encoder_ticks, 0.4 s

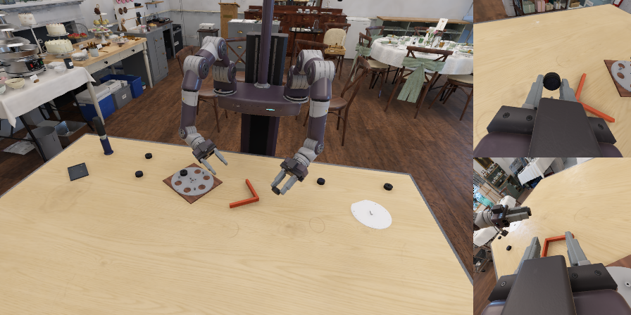R joints 13 37 57 70 -75 -65 42, 530 -98 149, 53 78 -34, 67 -63 -40, 52. L joints 12 49 28 89 -55 -52 10, 588 151 135, 70 -52 -49, -62 -79 -5, 35. Torso joints 732. Base. Camera 1291 119 782, -79 -15 -59, -20 98 2
2199,2468,2697,2841,1196,1309,2527,52,2184,2606,2370,3061,1419,1453,2162,35,732,0,0,2048

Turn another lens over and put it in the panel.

2193,2546,2681,2819,972,1086,2642,52,2171,2641,2369,3076,1200,1259,2288,27,727,0,0,2048
